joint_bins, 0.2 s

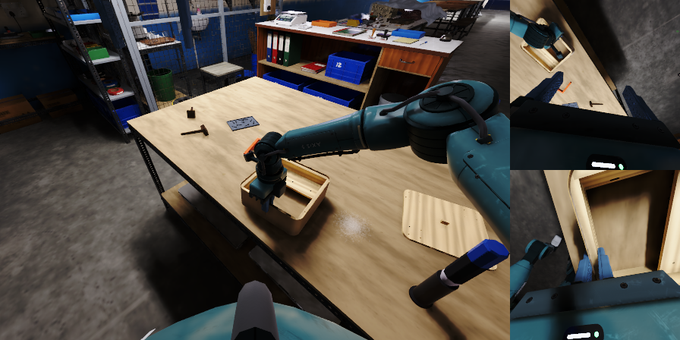R joints 96 7 -125 74 -73 59 8, 507 -37 63, 0 0 -100, 79 -61 0, 12. L joints 121 20 -90 53 -72 116 -144, 531 175 483, 0 0 -100, 0 100 0, 110. Torso joints 385. Base. Head 0 42. Camera 113 0 560, 74 0 -67, 0 -100 0

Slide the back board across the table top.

127 124 129 128 127 128 132 1 128 128 128 128 128 128 128 255 128 128 128 128 128 128
